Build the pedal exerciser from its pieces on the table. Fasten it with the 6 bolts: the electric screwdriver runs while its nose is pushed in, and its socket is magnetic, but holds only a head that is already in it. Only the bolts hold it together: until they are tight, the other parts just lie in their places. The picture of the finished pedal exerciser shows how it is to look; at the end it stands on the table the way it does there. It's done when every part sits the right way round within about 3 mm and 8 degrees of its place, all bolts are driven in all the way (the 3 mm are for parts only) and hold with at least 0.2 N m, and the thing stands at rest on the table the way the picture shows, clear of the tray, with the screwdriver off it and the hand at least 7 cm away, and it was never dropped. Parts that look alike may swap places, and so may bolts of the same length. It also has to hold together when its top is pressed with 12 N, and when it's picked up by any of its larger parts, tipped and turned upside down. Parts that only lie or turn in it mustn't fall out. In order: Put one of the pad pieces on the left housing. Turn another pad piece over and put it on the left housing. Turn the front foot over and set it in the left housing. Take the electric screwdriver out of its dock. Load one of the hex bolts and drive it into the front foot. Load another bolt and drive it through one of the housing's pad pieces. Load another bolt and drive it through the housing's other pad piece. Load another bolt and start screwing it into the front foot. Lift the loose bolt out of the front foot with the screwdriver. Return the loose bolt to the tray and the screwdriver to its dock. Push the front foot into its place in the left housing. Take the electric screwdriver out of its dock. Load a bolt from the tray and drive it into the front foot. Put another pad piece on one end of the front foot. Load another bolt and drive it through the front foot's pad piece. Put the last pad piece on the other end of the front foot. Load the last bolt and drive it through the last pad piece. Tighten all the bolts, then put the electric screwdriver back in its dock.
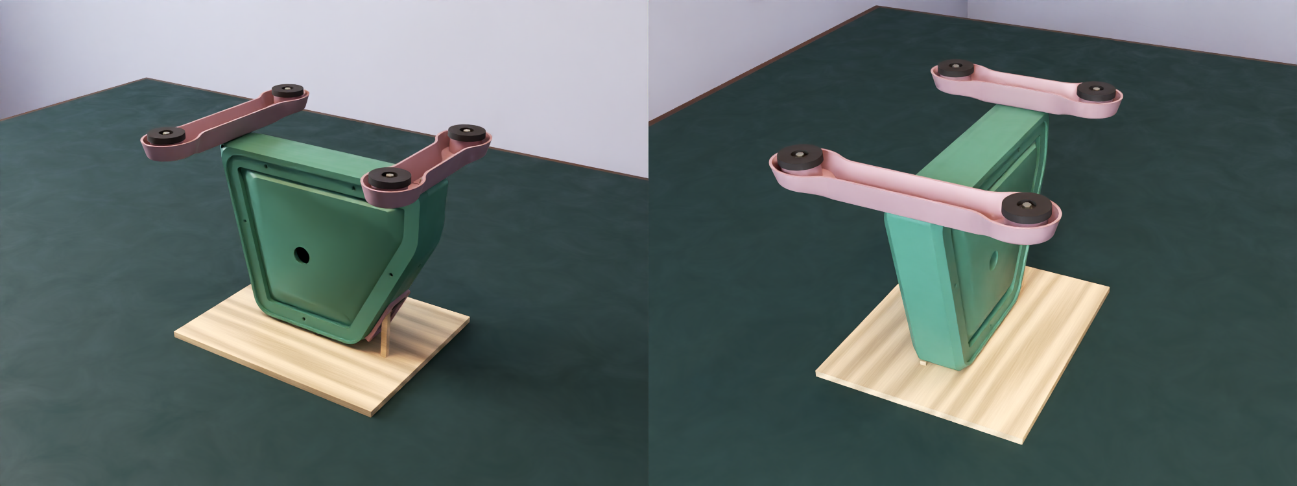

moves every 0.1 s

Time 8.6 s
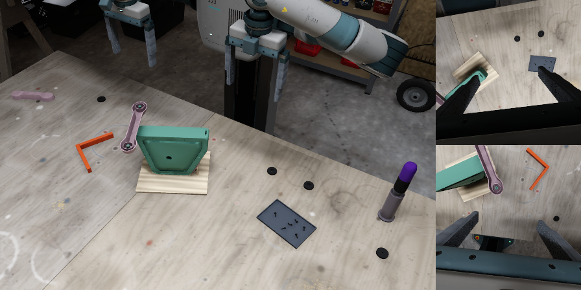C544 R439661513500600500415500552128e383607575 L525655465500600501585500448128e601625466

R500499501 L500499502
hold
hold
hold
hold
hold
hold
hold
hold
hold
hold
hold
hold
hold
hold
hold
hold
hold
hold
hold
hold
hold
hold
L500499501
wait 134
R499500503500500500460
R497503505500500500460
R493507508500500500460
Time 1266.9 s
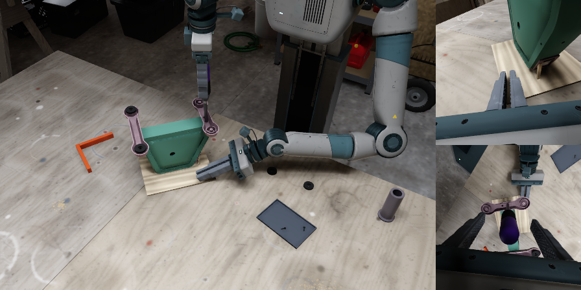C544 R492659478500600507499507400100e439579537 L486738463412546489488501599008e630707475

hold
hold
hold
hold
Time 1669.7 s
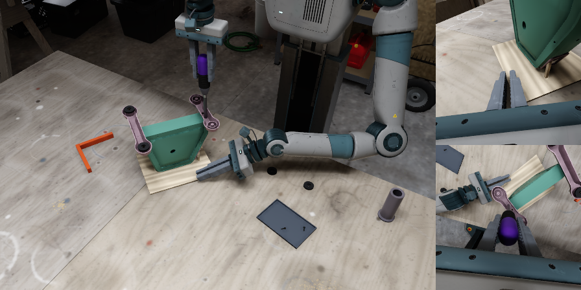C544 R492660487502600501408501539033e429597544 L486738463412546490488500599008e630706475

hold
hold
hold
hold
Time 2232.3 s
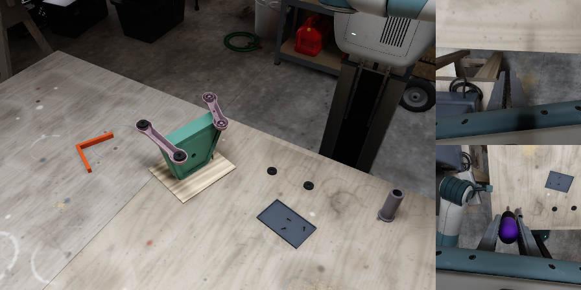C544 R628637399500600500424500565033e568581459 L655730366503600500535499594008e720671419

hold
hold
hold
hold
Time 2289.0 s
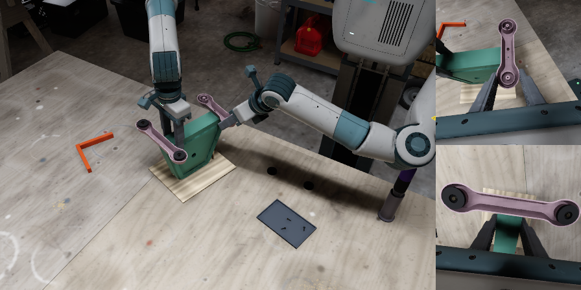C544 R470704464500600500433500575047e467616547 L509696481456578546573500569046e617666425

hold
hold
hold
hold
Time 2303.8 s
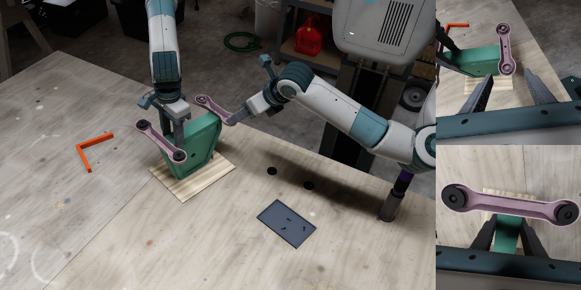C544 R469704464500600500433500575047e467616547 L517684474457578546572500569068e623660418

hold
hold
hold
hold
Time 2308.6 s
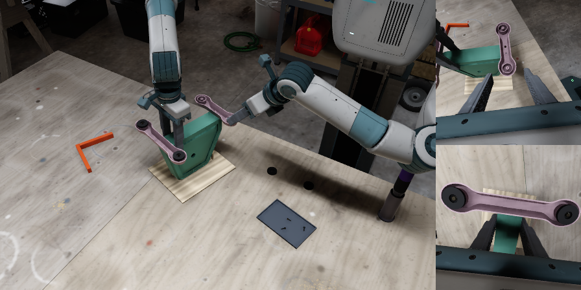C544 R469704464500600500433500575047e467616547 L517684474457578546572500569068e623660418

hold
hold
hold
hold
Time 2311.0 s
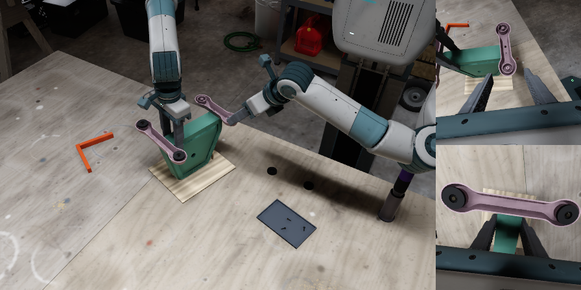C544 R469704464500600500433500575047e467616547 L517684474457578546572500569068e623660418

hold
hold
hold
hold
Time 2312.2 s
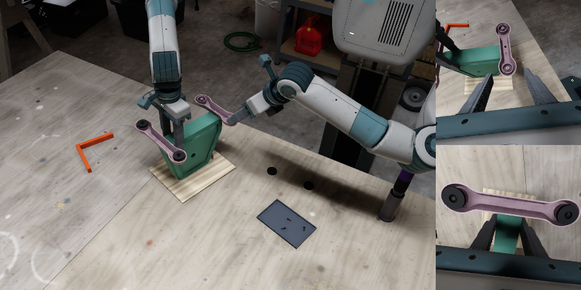C544 R469704464500600500434500575047e467616547 L517684474457578546572500569068e623660418

R502499501500500500525
hold
hold
hold
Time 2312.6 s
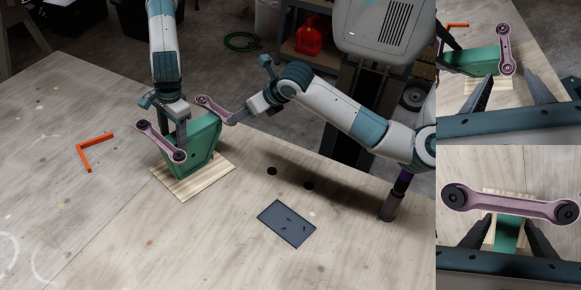C544 R469704464500600500433500575072e467616547 L517684474457578546572500569068e622660418

hold
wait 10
R501497500
R501495500
R501491500
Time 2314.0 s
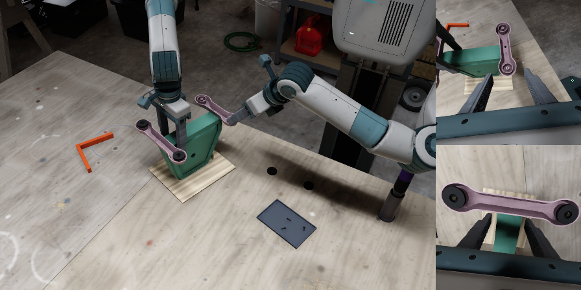C544 R469703464500600500434500575072e467616547 L517684474457578546572500569068e623660418

R501486500
R501480501
R501474501
R502470500
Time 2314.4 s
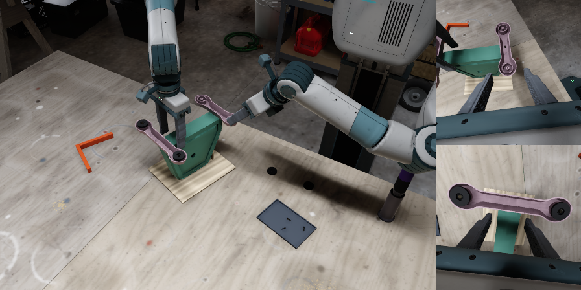C544 R469699464500600500434500575072e467614548 L517684474457578546572500569068e623660418

R503467501
R505466502e500484501
R506466504 Le499501501
R510467508e500485505
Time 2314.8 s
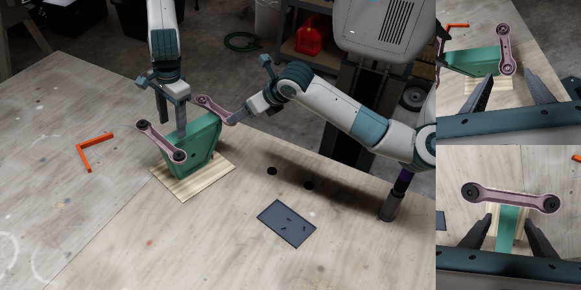C544 R470688464500600500433500575072e467609549 L517684474457578546572500569068e623659418

R513469511
R517468513
R519470516
R520473516
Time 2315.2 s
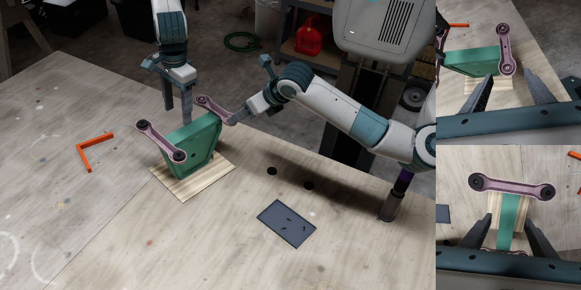C544 R474679468500600500434500575072e467606553 L517684474457578546572500569068e623660418

R518476515
R515481512
R512486509
R508491506
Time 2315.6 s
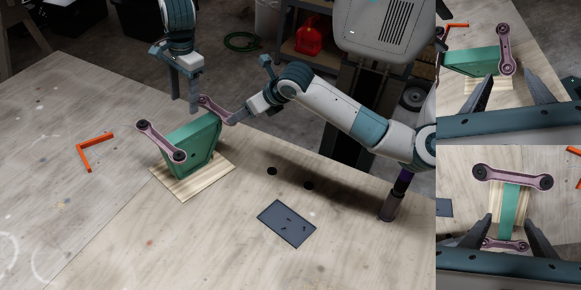C544 R479672472500600500434500575072e467603556 L517684474457578546572500569068e623660418

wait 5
R502499501
hold
hold
hold
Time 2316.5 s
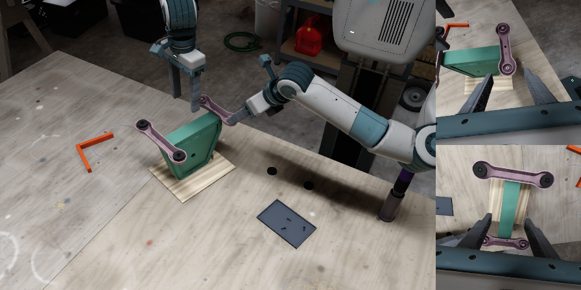C544 R480672473500600500434500575072e467603557 L517684474457578546572500569068e623660418

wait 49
R502501501
R503503501
R505508501
R507513502
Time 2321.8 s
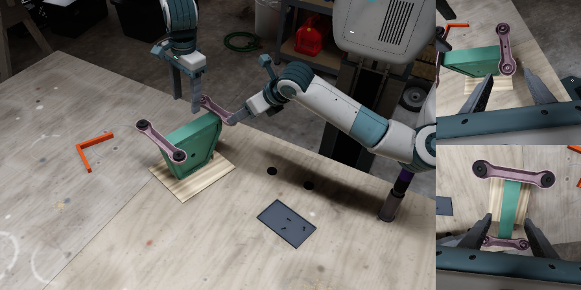C544 R480673473500600500434500575072e467604557 L517684474457578546572500569068e623660418

R510519503
R512524503
R514527504
R515529503
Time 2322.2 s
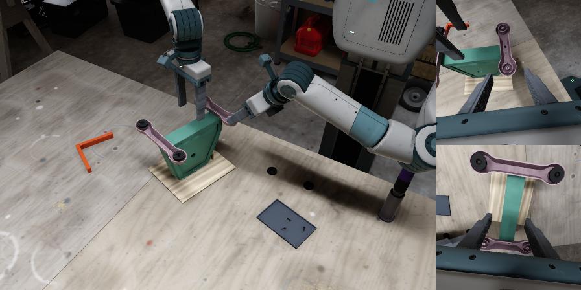C544 R483681474500600500434500575072e467607557 L517684474457578546572500569068e623660418

R516529504
R516529504
R515525504
R513521504
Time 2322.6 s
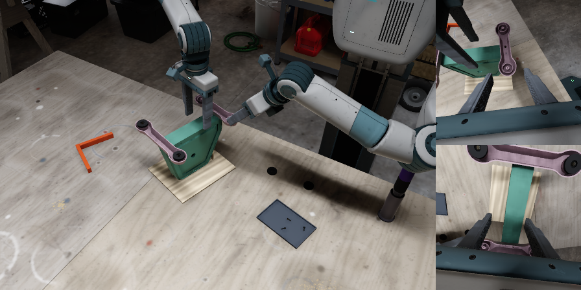C544 R488690475500600500433500575072e466611556 L517684474457578546572500569068e623660418

R510515503
R507510502
R505505501
hold
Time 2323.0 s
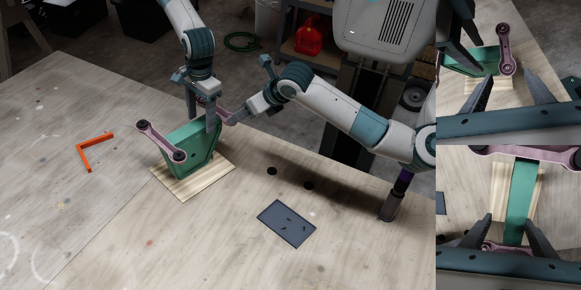C544 R490694475500600500434500575072e466612556 L517684474457578546572500569068e623660418

hold
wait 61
R501499501
R500500502 L500501502
R498500503 L498504504500501500500
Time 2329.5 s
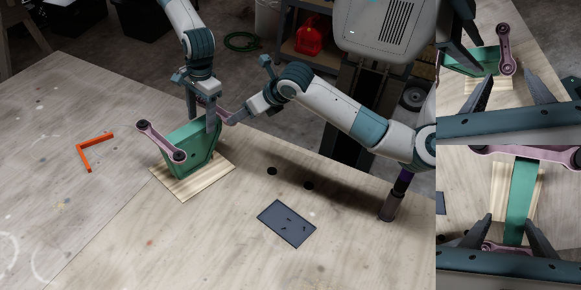C544 R490694476500600500434500575072e466613556 L517685475457578546572500569068e623660418

R495500505e500498504 L495508507
R492501507 L493512509
R491502507 L492514511500501501500
R492505507 L492515511500501501500
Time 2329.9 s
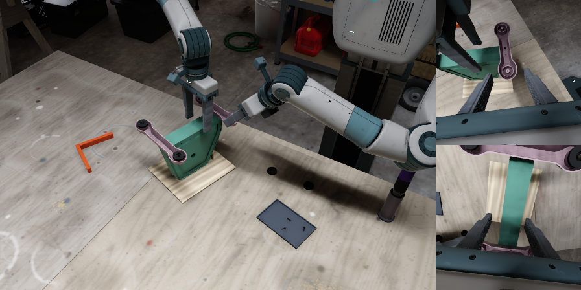C544 R487695478500600500434500575072e466612558 L515688477457578546573500568068e621661420

R495508505 L492515510
R497511503 L493513509500501500500
R499512502 L493512507
R500513501 L493510505
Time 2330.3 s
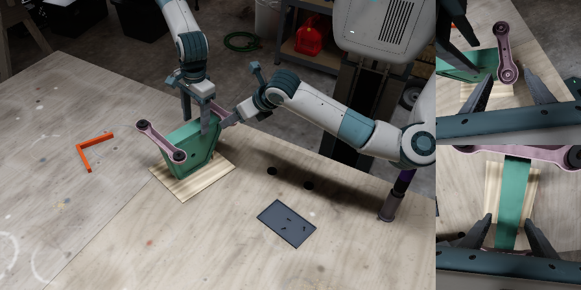C544 R486699479500600500433500575072e466614560 L512693480458578547574500567068e619663423

R501514501 L494509504
R501513500 L495507504
R502511500 L496506504
R502507500 L497504503
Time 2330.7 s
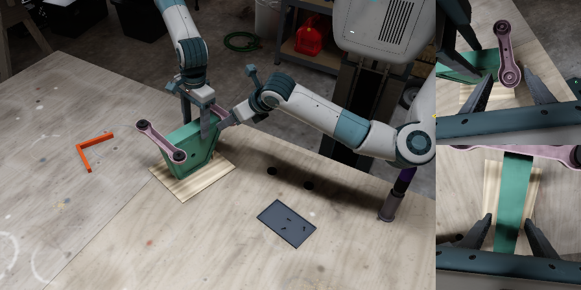C544 R485702479500600500433500575072e466615559 L510695481458578547574500567068e617664425

R502504500 L499502502
hold
hold
hold
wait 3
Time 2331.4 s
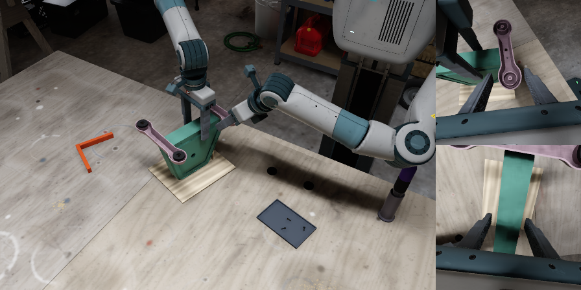C544 R486704478500600500434500575072e466616559 L509696481458578547574500567068e617665425

R501498500500500500460
R501498500500500500460
R501498500500500500460
R501499500500500500490
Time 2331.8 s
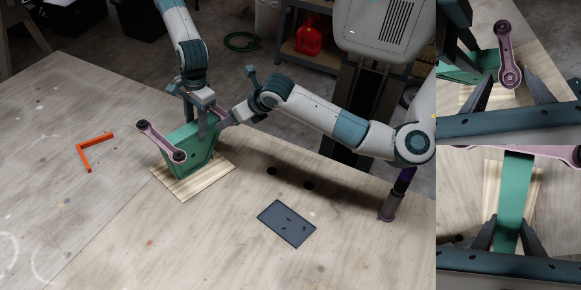C544 R486704478500600500433500575047e466616559 L510696481458578547574500567068e617665425

R501499500500500500490
R501499500500500500490
hold
hold
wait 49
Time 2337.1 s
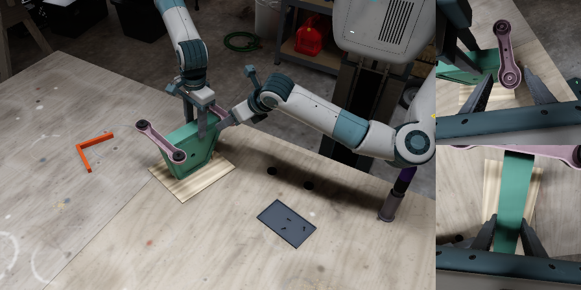C544 R485704478500600500434500575047e466616559 L509696481458578547574500567068e617665425

hold
hold
hold
hold
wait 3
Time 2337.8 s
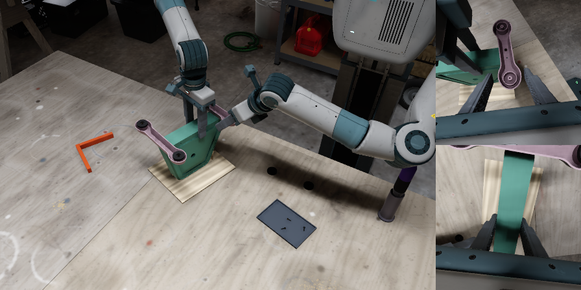C544 R485704478500600500434500575047e466616559 L509696481458578547574500567068e617665425

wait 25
L501499500
L500499499
L499499499
L499498499
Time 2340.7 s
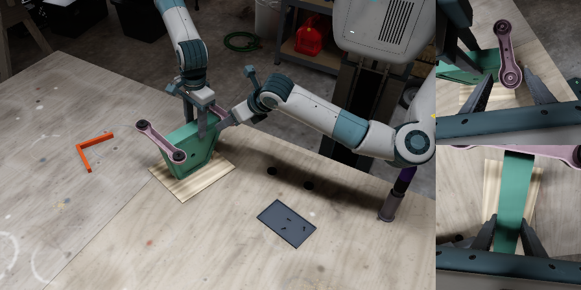C544 R485704478500600500433500575047e466616559 L509696481458578547574500567068e617664425

L499498499
hold
L500499499
R502498501 L500499499
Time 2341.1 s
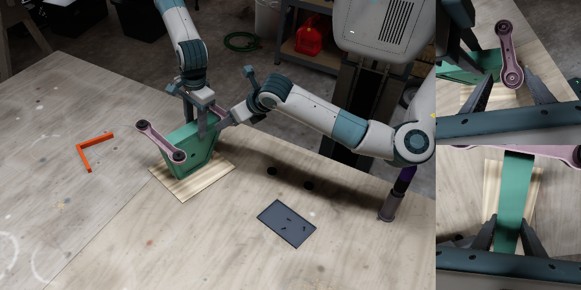C544 R485704478500600500433500575047e466616559 L509696480458578547574500567068e616664425

L500499498
L500498498
L499498499
L499498499
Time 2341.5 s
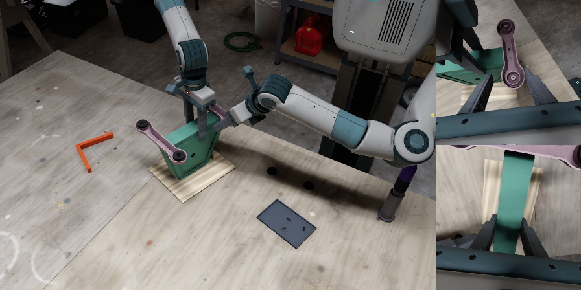C544 R486704478500600500433500575047e466616559 L508696480458578547574500567068e616664425

hold
hold
hold
hold
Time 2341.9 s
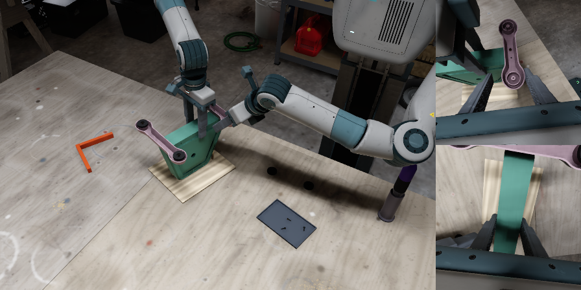C544 R486704478500600500433500575047e466616559 L507696480458578547574500567068e616664425

hold
hold
hold
hold
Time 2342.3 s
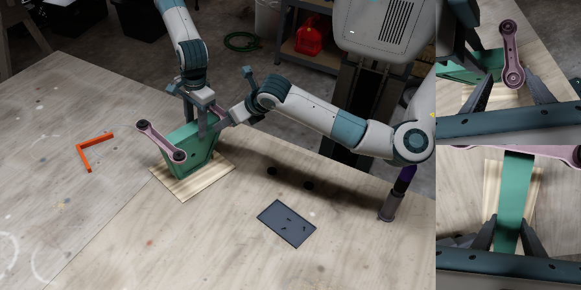C544 R486704478500600500433500575047e466616559 L507696480458578547574500567068e616664425

hold
hold
hold
hold
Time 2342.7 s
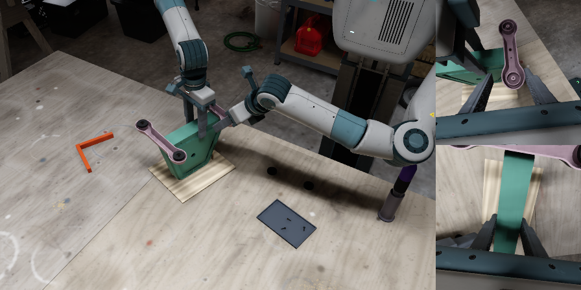C544 R486704478500600500433500575047e466616559 L507696480458578547574500567068e616664425

hold
hold
hold
hold
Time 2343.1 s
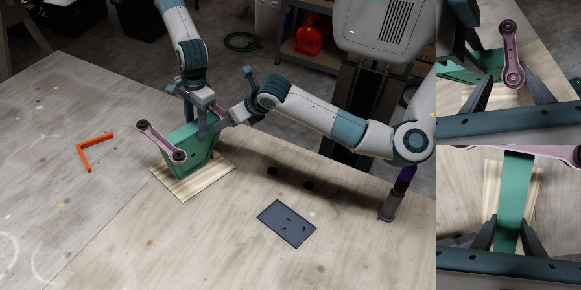C544 R486704478500600500433500575047e466616559 L507696480458578547574500567068e616664425

hold
hold
hold
hold
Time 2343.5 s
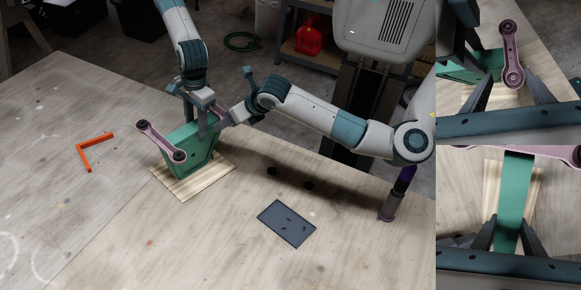C544 R486704478500600500433500575047e466616559 L507696480458578547574500567068e616664425

hold
hold
hold
hold
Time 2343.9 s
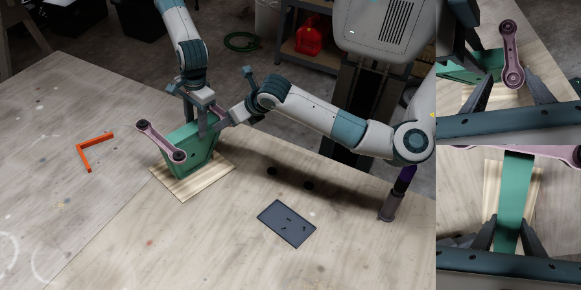C544 R486704478500600500434500575047e466616559 L507696480458578547574500567068e616664425

hold
hold
hold
hold
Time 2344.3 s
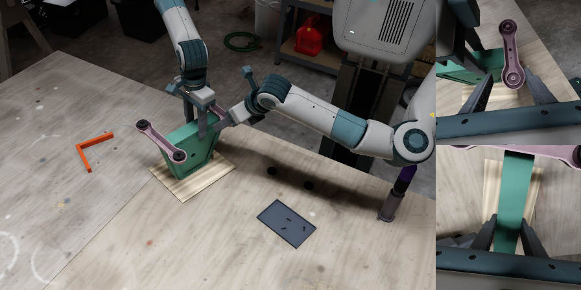C544 R486704478500600500433500575047e466616559 L507696480458578547574500567068e616664425

hold
hold
hold
hold
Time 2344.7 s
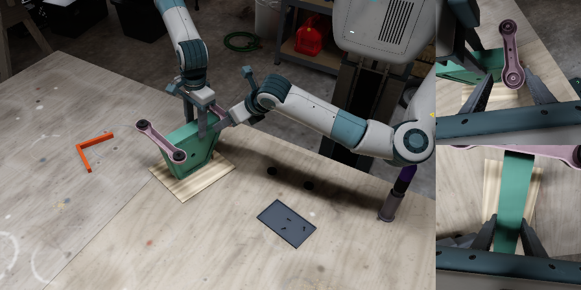C544 R486704478500600500433500575047e466616559 L507696480458578547574500567068e616664425

hold
hold
hold
hold
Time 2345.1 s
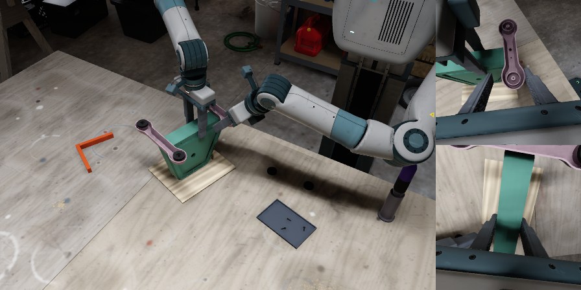C544 R486704478500600500433500575047e466616559 L507696480458578547574500567068e616664425

hold
hold
hold
hold
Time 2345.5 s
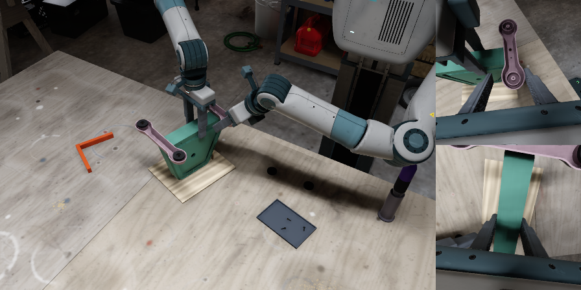C544 R486704478500600500433500575047e466616559 L507696480458578547574500567068e616664425

hold
hold
hold
hold
